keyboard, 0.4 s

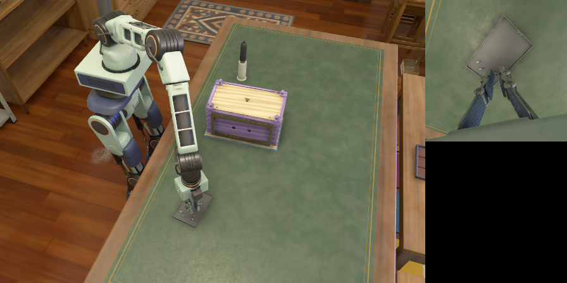R -76 1185 669, -1 100 1, 88 0 47, 14. Base. Camera 2000, 0 77 64, 100 1 0

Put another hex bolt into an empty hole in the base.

> f16 s2
